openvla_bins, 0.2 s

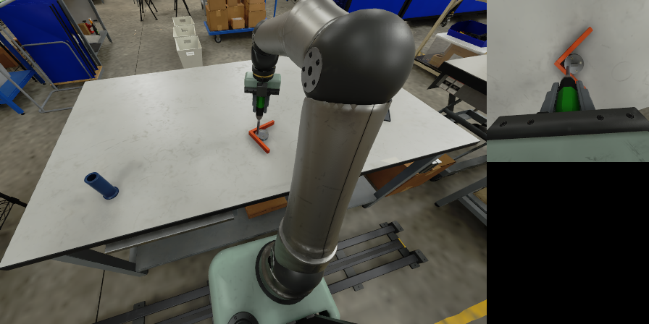R 60 -194 650, 0 59 81, 99 9 -6, 27. Base. Camera 550, 0 -60 -80

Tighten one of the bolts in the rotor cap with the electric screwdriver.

127 129 130 128 128 128 0 128 128 128
